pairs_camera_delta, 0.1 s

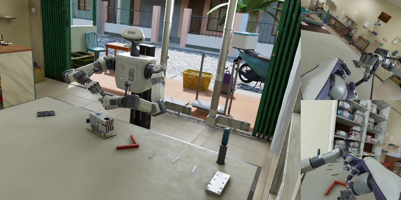R -288 -31 1608, 63 78 5, 30 -18 -94, 0, tips 15 40 123, 17 54 124, 7 45 63, -10 43 56, -22 42 51. L -262 -1 1559, -35 -1 94, 93 -5 35, 11, tips 17 -29 106, 17 -65 108, 6 -44 74, -10 -40 66, -22 -38 59. Base. Camera 778, 9 -94 -34

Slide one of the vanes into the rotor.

R: position x=+0 y=+0 z=+0 thumb thumb_x=+1 thumb_y=+8 thumb_z=-3 index index_x=+1 index_y=-8 index_z=-3 middle middle_x=+0 middle_y=+0 middle_z=+0 ring ring_x=+0 ring_y=+0 ring_z=+0 little little_x=+1 little_y=-1 little_z=+0 | L: position x=+1 y=-1 z=-3 rotation rx=-0.1 ry=+0.1 rz=-0.1 grip=+1 thumb thumb_x=+0 thumb_y=+1 thumb_z=+0 index index_x=+0 index_y=+0 index_z=+0 middle middle_x=+0 middle_y=+0 middle_z=+0 ring ring_x=+0 ring_y=+0 ring_z=+0 little little_x=+0 little_y=+0 little_z=+0
